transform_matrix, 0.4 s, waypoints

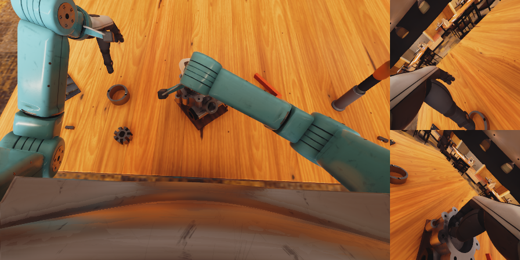R 482 40 108, 5 1 -100, 98 20 6, 0, tips 15 36 123, 16 57 124, 7 45 64. L 529 252 191, 0 1 -100, -100 0 0, 96, tips 15 12 123, 21 -106 124, 4 -106 125. Base. Head 3 66. Camera 122 3 593, 40 2 -92, 4 -100 0
right matrix: -0.200 0.978 0.054 0.482 0.980 0.199 0.013 0.040 0.002 0.055 -0.998 0.108; gripper: 0.000; thumb: 0.015 0.036 0.123; index: 0.016 0.057 0.124; middle: 0.007 0.045 0.064
left matrix: -0.004 -1.000 -0.003 0.529 -1.000 0.004 0.005 0.252 -0.005 0.003 -1.000 0.191; gripper: 0.096; thumb: 0.015 0.012 0.123; index: 0.021 -0.106 0.124; middle: 0.004 -0.106 0.125
base: 0.000 0.000 0.000
head: 0.044 1.159

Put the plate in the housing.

right matrix: -0.200 0.978 0.054 0.482 0.980 0.199 0.013 0.040 0.002 0.056 -0.998 0.109; gripper: 0.009; thumb: 0.015 0.030 0.124; index: 0.015 0.063 0.125; middle: 0.006 0.045 0.072
